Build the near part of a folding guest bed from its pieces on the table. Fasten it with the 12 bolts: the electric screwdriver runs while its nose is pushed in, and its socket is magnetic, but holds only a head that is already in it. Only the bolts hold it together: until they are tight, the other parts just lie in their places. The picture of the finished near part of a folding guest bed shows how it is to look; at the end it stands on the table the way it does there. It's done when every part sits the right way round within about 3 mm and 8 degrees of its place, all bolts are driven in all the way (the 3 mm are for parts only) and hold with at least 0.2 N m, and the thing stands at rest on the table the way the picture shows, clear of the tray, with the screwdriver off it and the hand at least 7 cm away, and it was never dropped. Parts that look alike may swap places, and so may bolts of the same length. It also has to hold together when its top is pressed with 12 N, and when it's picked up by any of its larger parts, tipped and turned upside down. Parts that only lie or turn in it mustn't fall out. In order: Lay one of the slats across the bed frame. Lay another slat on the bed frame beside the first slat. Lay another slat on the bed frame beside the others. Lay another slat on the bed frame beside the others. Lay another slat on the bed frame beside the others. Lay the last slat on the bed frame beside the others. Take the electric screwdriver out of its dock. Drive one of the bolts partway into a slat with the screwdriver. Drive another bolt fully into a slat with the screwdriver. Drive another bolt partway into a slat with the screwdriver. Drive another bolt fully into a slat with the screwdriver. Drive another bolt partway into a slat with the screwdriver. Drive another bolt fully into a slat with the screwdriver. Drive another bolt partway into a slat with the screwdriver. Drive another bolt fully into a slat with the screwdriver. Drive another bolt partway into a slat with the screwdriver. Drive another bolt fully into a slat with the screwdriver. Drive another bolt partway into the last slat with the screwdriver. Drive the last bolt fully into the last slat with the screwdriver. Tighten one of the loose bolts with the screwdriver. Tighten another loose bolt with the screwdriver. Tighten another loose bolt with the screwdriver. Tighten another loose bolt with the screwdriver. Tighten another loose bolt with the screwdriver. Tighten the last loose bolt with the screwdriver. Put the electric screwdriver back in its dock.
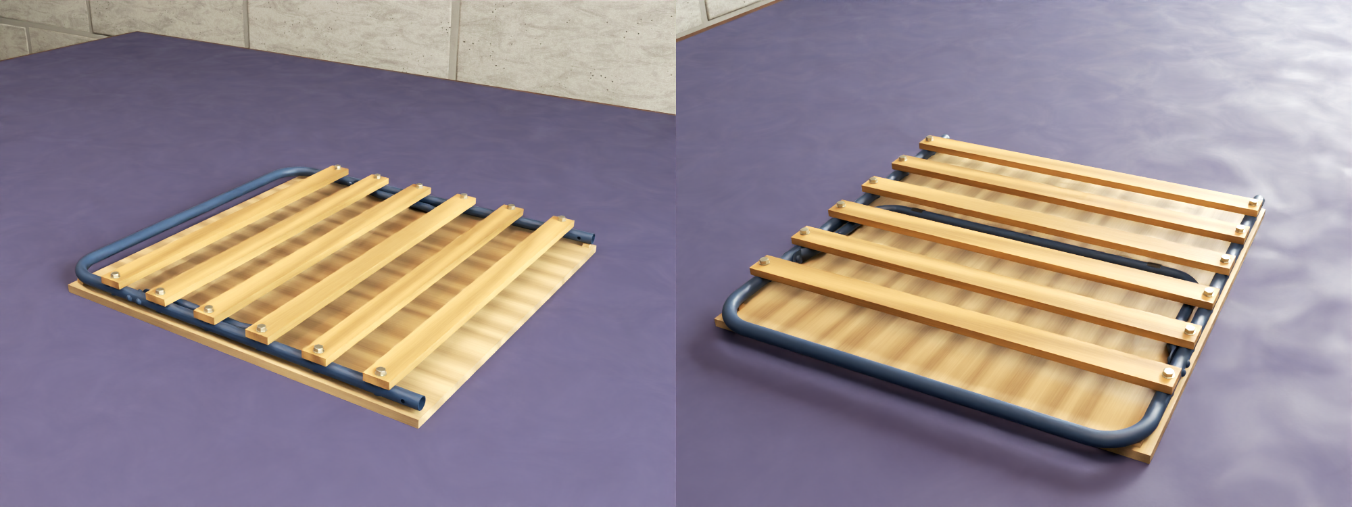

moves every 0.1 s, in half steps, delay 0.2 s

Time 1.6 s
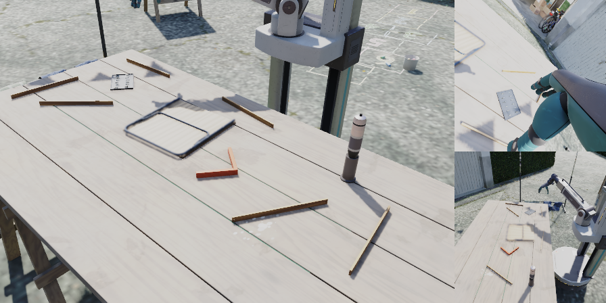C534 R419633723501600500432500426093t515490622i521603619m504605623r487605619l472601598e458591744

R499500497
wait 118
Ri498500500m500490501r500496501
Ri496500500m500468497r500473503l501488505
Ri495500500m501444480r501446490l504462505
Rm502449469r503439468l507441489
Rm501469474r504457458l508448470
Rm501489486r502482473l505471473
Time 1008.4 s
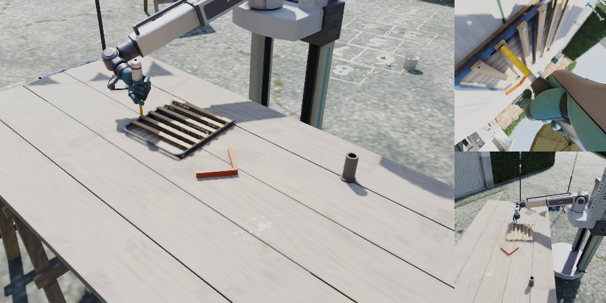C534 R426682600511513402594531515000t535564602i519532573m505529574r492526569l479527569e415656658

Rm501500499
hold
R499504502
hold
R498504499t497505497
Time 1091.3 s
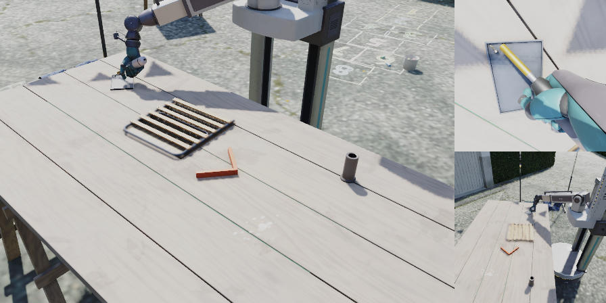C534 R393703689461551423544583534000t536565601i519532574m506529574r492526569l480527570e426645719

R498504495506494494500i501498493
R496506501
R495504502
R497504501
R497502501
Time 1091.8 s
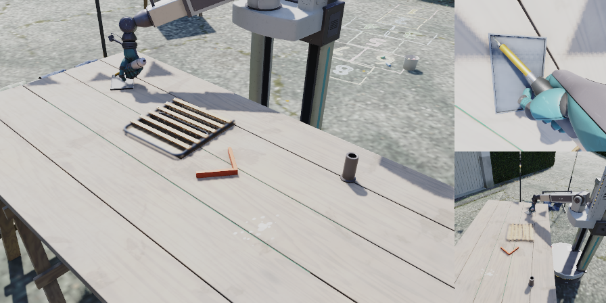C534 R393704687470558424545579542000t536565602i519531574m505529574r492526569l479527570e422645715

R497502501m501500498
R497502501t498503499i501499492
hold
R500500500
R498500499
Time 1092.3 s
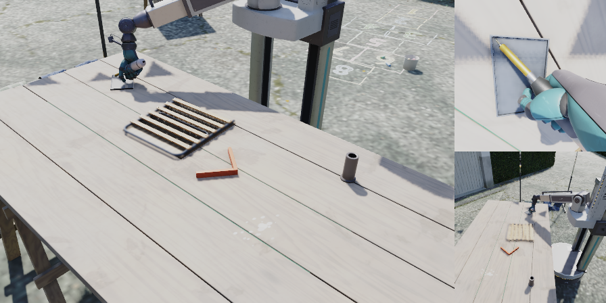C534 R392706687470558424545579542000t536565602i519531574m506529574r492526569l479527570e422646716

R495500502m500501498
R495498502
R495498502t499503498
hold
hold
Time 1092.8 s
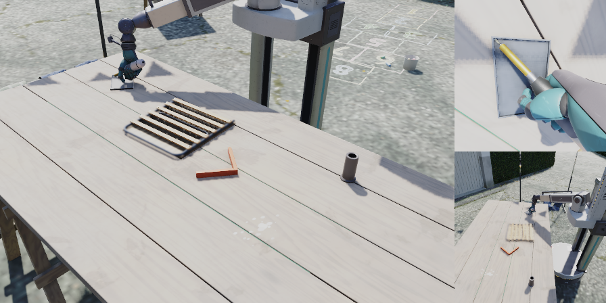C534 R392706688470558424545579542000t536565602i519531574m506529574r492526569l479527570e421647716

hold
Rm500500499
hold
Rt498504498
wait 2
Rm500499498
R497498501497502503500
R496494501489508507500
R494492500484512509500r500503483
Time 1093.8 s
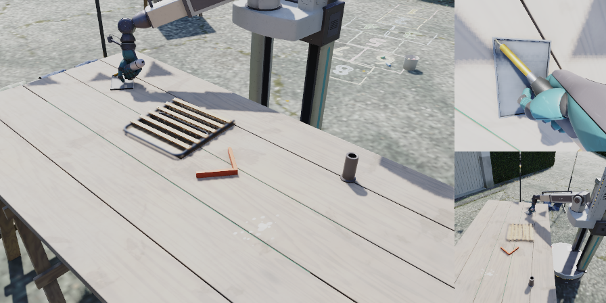C534 R391706688470558424545579542000t536565602i519531574m506529574r492526569l479527570e421647716

R492492499482512511500
R494492500483512513500
R494492500483512513500i502499492
R493492502481514512500m500500499
R493492502481514512500
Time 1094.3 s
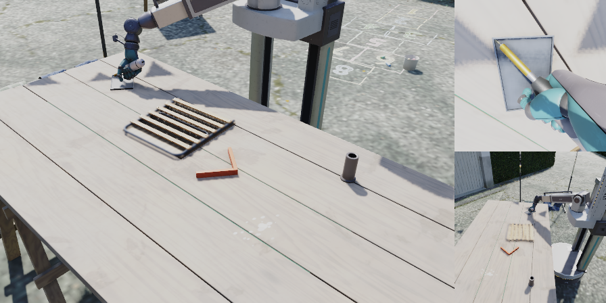C534 R389704687456543421539588526000t536565602i519531574m506528574r492526569l479527570e426648720

R495492502481512512500i501499492
R495492502481512512500
R495492502482512511500
R495492502483514511500
R495492502483514513500r500503484
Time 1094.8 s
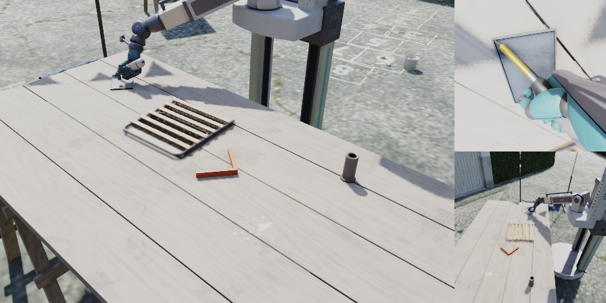C534 R387701687443523421530595506000t536565602i519531574m506529574r492526569l479527570e433652725

R494492504481512512500m500501498
R496492505481512512500
R496492505482512511500
R495492502482512511500i500499492
R495492502483512513500
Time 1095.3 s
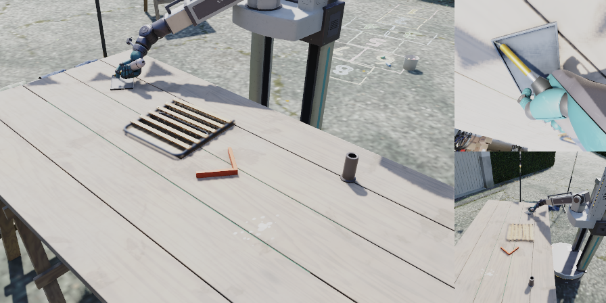C534 R386698688432503427518597487000t536565602i519531574m506529574r492526569l479527570e439657728

R496494505483514513500
R496494505483512511500
R496492505482512511500
R498494506481512512500m499500499
R499494504481512512500
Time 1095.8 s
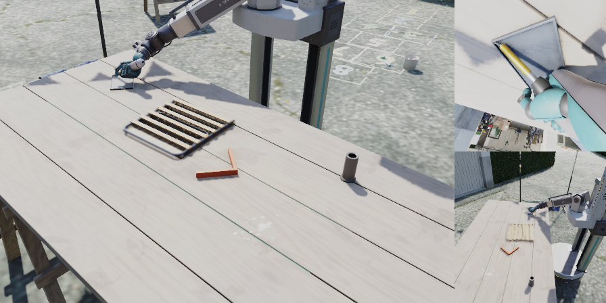C534 R385695690424483437504595470000t536565602i519531574m506529574r492526569l479527570e445663729

R499494504482512511500
R498494506482512511500i501499491m500499499
R498494506481512512500t497503498
R499494504481512512500
R499494504481512512500
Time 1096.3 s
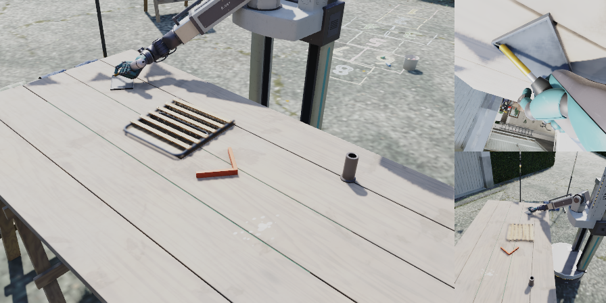C534 R384692692421465450489589455000t536565602i519531574m505529574r492526569l479527570e449669728

R498494506482512511500m501500498
R500496506482514511500
R501496504481514512500
R500496506481512512500
R500496506485510507500
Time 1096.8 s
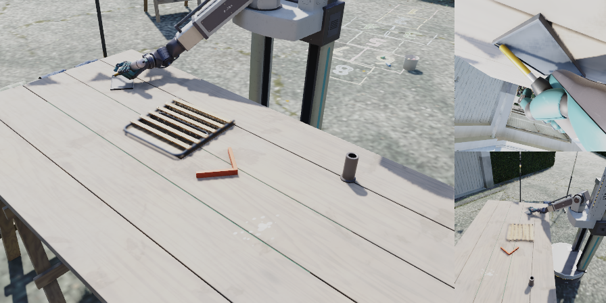C534 R384690694421448467472578444000t536565601i519531574m506528574r492526569l479527570e452677726

R499496504t498503499
R496498499499500497500l504501484
R494498498506496494500
R495498496510492491500m500501499
R495498496512490489500
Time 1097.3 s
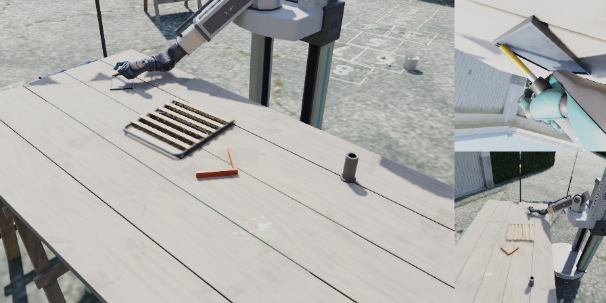C534 R384689695423442475465572440000t536565602i519531574m506529574r492526569l480527570e454681724

R497500497511492491500r499503484
R497500497508496494500l503500484
R499500497506498496500
hold
R501496498t499504498l502502481
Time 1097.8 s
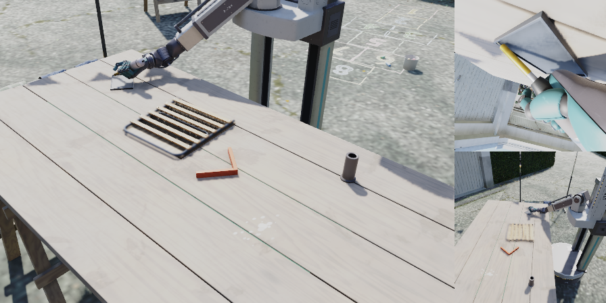C534 R384689694421448466473578444000t536565602i519531574m506529574r491526569l479527570e452677726

R503492497
R504488495m500500499r500503484
R504484495
R504484495
hold
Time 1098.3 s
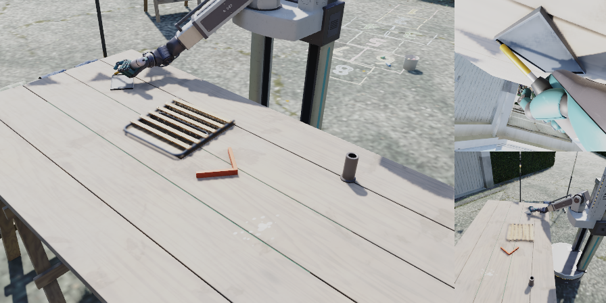C534 R384688694421449466473579444000t536565602i519531574m506529574r492526569l479527569e453675726

hold
Rm500499498
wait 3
Rl502501481
hold
Rl503501480
Rm499500499
hold
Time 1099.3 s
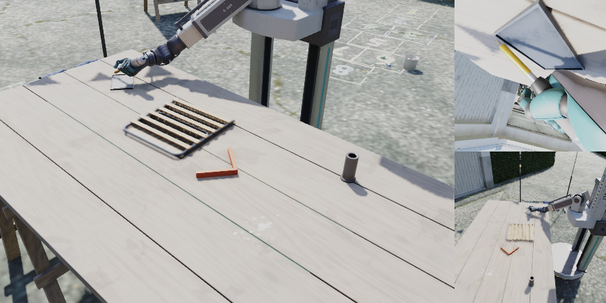C534 R385686694421449466473579444000t536565602i519531574m505529574r492526569l479527569e454674726

hold
Ri502499490
Rt498504497
Rm501500499
hold
Ri501500490
Rl503501479
Rm500501499
Rt498503499
hold
Ri500499490
Rm500500499
hold
hold
Rt497503498
Rl502501479
hold
Rt498503499
Ri501499490m500499499
hold
Rl503501478
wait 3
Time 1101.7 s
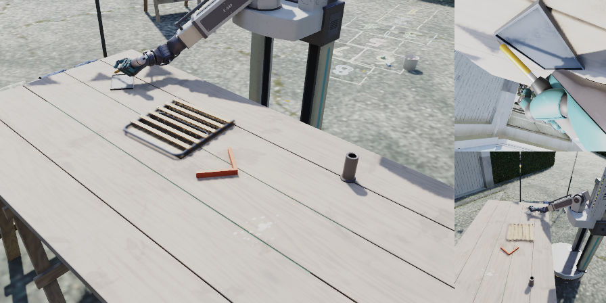C534 R385686694421449466473579444000t536565602i519532574m506528574r492526569l479527569e454674726

hold
R499498497499498496500
R502492488500496494500
R506484477503492491500
R515472457507486486500i501498490m499500498
R522462438509480480500
R526460424508478475500
R527462421509476474500m500501499
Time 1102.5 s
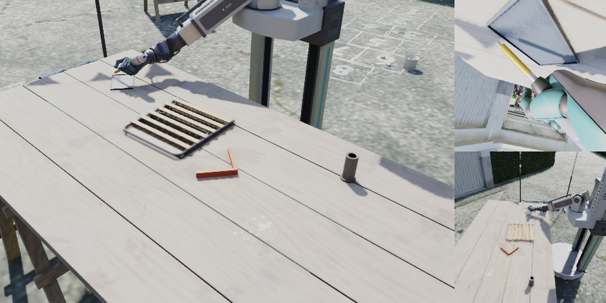C534 R386683689421454460481581445000t536565602i519532574m505528574r492526569l479527569e454668724

R530466419511474474500
R528470419512472472500
R529472417512472472500
R527474416512472472500
R529478417511472474500m501500499r499503484
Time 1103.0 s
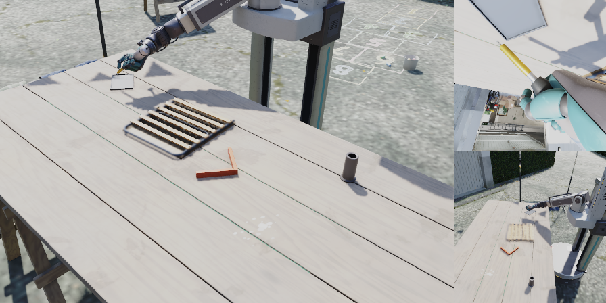C534 R394675668424475440511586451000t536565602i519531574m505529574r492526569l479527569e454651714

R529480417511472474500
R529484417512472472500t499504498i502499489
R529488417512472472500
R529490417510472472500l503501477
R529492415510472472500
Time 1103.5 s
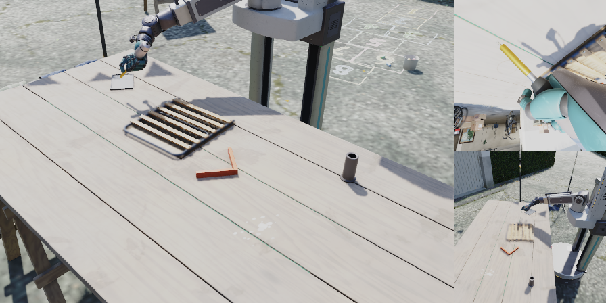C534 R403671646437498422540585465000t536565602i519531574m506529574r491526569l479527569e448639701

R530496413512472472500r500503484
R529498415511472474500t498504497
R527502414511472474500m500499499
R527504414512472472500i501499489
R528508412512472472500
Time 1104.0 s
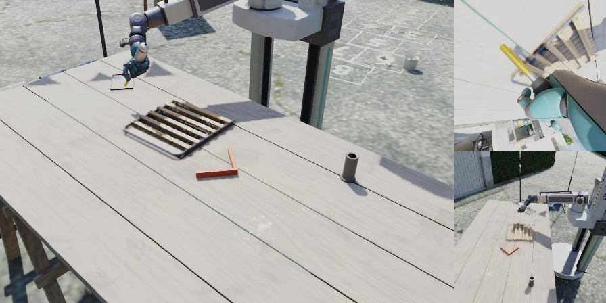C534 R411671624459518411565575485000t537565602i520531574m506529574r492526569l479527569e438633682

R527510414510472472500
R527512414509472474500
R529516417511472474500t498503499i500499489
R525522426510476476500
R520526441508480482500m499500499
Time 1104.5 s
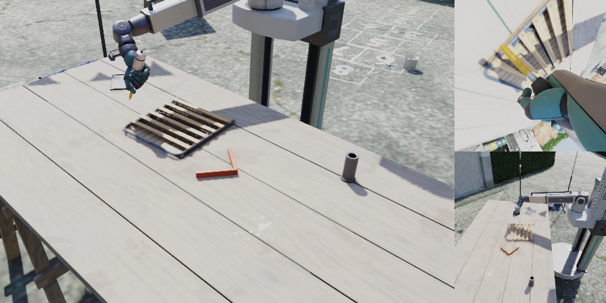C534 R420674601487532406581558509000t537566601i519531573m506528574r492526569l479527569e427634659

R511526463504486489500
R503524484502494494500
R501520496m500501499
R502514501
R499506502502500501500l504502477
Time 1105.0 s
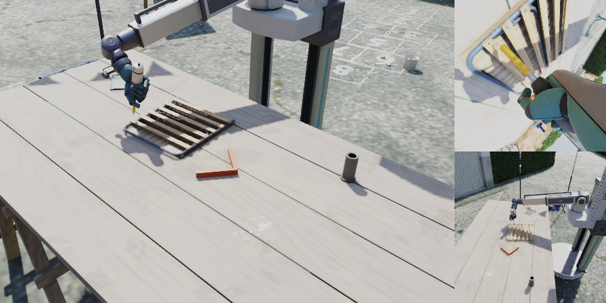C534 R425681589506538408585546524000t537565602i519531573m505528574r492526569l479527569e420640642

R499500502
hold
Ri501499490m501500499l503501477
Rt497503498
hold
hold
